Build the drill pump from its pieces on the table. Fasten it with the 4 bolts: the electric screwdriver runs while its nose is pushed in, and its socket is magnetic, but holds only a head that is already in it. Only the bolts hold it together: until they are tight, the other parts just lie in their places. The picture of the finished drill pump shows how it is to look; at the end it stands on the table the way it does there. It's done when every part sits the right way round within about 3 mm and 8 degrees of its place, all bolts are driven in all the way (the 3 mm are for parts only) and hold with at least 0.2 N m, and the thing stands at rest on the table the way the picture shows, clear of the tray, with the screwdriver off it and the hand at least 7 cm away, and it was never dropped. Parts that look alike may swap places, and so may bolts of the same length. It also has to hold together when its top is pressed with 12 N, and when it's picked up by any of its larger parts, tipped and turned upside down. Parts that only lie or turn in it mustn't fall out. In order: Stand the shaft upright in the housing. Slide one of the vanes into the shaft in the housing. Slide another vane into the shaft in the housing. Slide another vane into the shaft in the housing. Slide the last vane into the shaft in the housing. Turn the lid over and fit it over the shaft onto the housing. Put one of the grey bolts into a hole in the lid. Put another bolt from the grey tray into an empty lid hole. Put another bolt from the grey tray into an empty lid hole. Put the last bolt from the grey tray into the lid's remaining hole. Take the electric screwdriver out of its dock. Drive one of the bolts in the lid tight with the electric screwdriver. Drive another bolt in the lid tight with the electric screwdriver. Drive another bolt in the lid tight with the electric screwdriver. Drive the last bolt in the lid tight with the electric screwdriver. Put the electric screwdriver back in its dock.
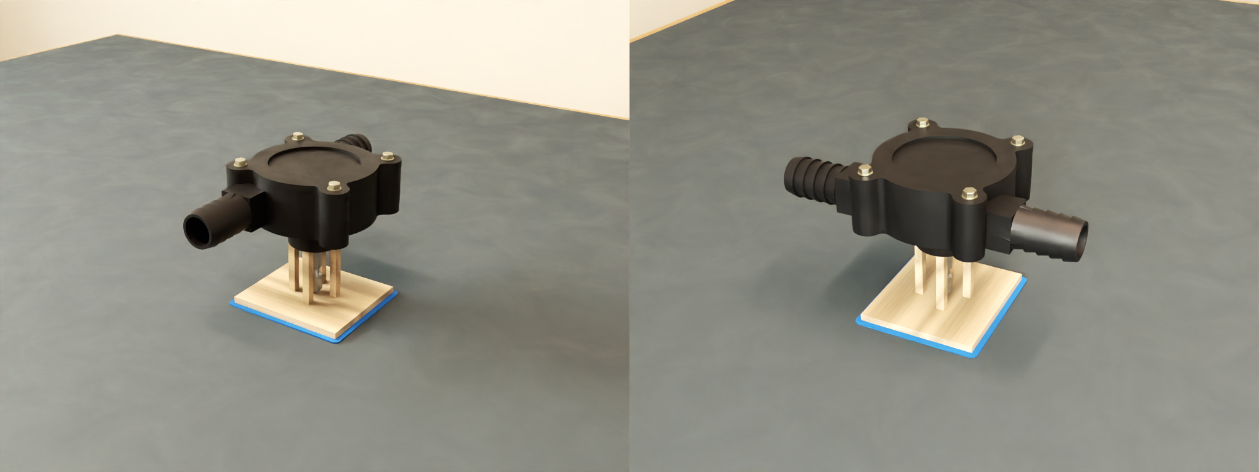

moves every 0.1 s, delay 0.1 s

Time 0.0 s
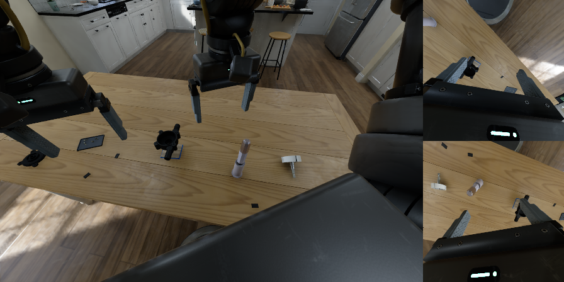C551 R506555315500600500407500464110e569484325 L441554290500600500407500464110e387484257

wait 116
R500499500 L500499500
R500496500 L500496500
R500490500e500490500 L500490500e500490500
R500482499e500481501 L500482499e499481501
R500476499e500474502 L500476499e499474502
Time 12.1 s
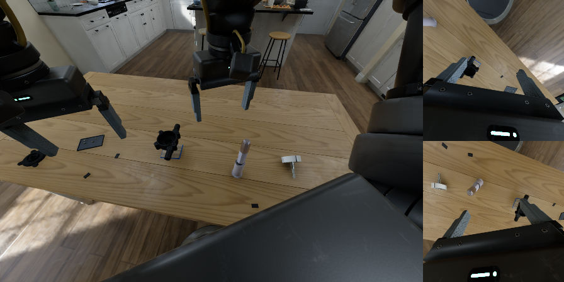C551 R506555315500600500407500465110e569483325 L441553290500600500407500464110e387484257

R500472499e500472501 L500472499e499472501
R500468500e500468501 L500468500e500467501
R500465500e500464502 L500465500e499463501
R501464500e500460503 L500464500e498460503
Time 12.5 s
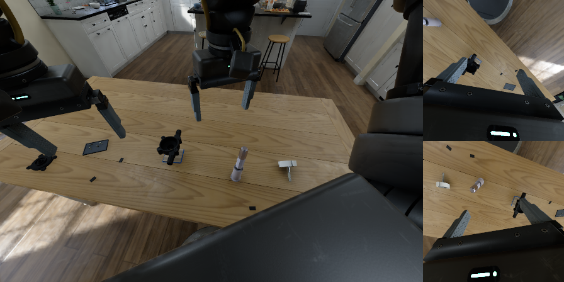C551 R506554314500600500407500464110e569483324 L441553290500600500407500464110e387483256

R500465500e500458505 L501465500e497458505
R500468500e499458508 L500467500e496458507
R500471500e499460510 L500471500e494460508
R500476500e500464512 L500477500e493464509
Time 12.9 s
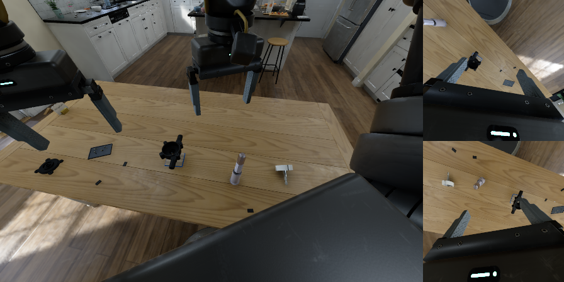C551 R506549315500600500407500464110e569481322 L441548290500600500407500464110e389481255

R500483500e500469512 L500483500e492469510
R501491500e500477512 L500490500e492477509
Re500485510 Le494486508
hold
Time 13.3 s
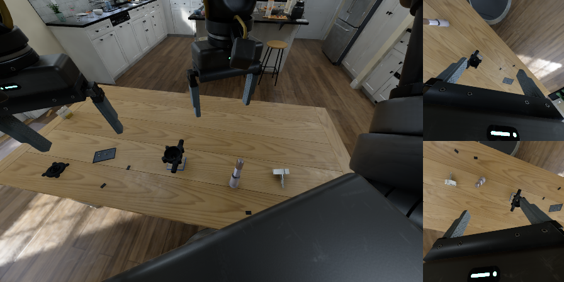C551 R506552315500600500406500465110e569482323 L441551290500600500407500464110e388482256

hold
hold
hold
L500499499
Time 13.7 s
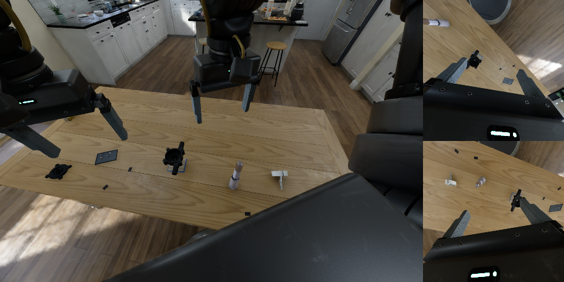C551 R506556314500600500407500464110e569484325 L441554290500600500407500464110e387484257

R499499500 L499500499 B500500504
R496499501500499500500 L497500498500499500500 B500500511
R491500500500498500500 L494500495500498500500 B500500521
R487500499500496500500 L490499492500497500500 B500500530
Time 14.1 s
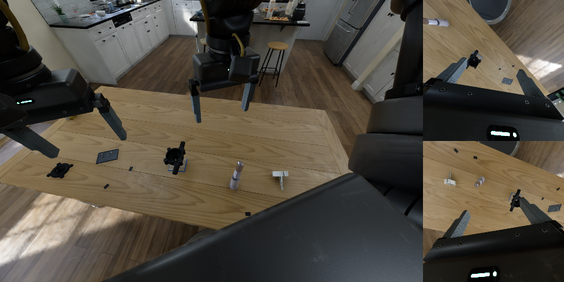C551 R506555315500600500407500464110e568484325 L440554290500600500407500464110e386484257

R484499499500496500500 L488500489500496500500 B500500539
R484499498500496500500 L488500489500495500500 B500500546
R486500499500496500500 L489500489500496500500 B500500554
R488500499500496500500 L491499490500496500500 B500500560
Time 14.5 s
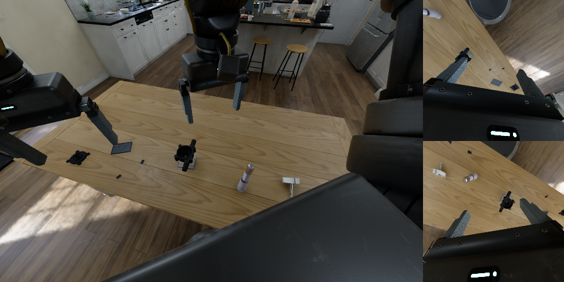C551 R500555314500600500409500459110e563483325 L436554286500600500409500459110e383485254

R489500499500496500500 L492499491500496500500 B500500567
R489499498500497500500 L493500492500497500500 B500500572
R489499498500497500500 L493500492500497500500 B500500576
R491500498 L494500493 B500500578
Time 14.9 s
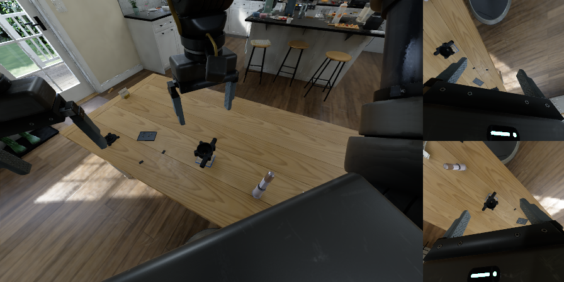C551 R496555314500600500411500454110e558483325 L433554283500600500411500454110e379486250

R494500499501498500500 L496499495500498500500 B500500580
R497499499 L498499496 B500500580
Re499496496 B500500580
B500500579
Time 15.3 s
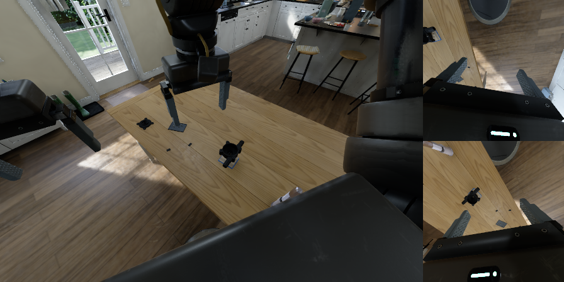C551 R493555314500600500412500452110e555483324 L431554281500600500413500451110e378486248

R502500500 L501499500 B500500576
R503500500 L502500502500501500500 B500500572
R505500500500501500500 L504500504 B500500568
R507500501500502500500 L506500505500502500500 B500500562
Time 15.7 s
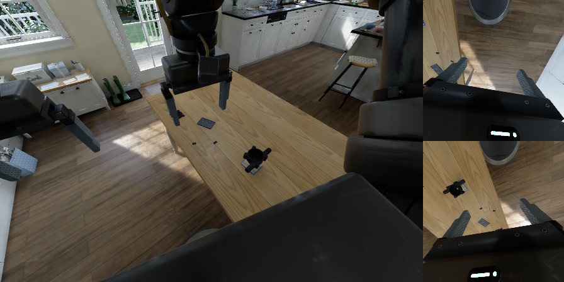C551 R493555314500600500412500452110e556482324 L431554281500600500412500452110e378486248

R509500501500503500500 L507499506500502500500 B500500556
R510500501500503500500 L507499507500503500500 B500500549
R511500500500503500500 L508500507500503500500 B500500541
R513499501500504500500 L509500508500504500500 B500500532
